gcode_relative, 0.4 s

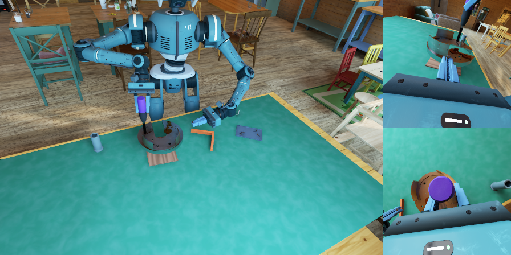R 538 -205 255, 57 -5 -82, -9 -100 0, 35. L 528 40 144, 25 -95 -17, -97 -25 0, 3. Base. Camera 1368 -167 876, -73 17 -66, 18 98 6

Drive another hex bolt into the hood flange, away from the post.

T1 G91 G1 X0.2 Y1.4 Z20.9 A0.0 B0.0 C0.0 S0.7
T2 G91 G1 X0.0 Y0.0 Z0.0 A0.0 B0.0 C0.0 S0.3
